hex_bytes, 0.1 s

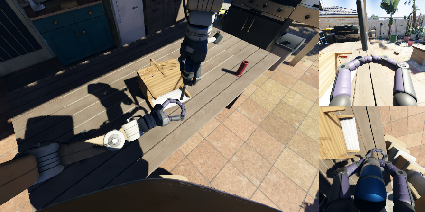R 96 323 342, -1 100 0, 38 0 -92, 24, tips 0 -21 145, 0 20 145. L 102 461 329, 86 0 50, 50 0 -86, 0, tips 0 7 130, 0 -6 131. Base. Head 0 55. Camera 670, 0 82 57, 100 0 0

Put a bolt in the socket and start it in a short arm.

7FA8097FF8018009B8ECF800800800800800800800800800800800800FFF800800800800800800800800800800800
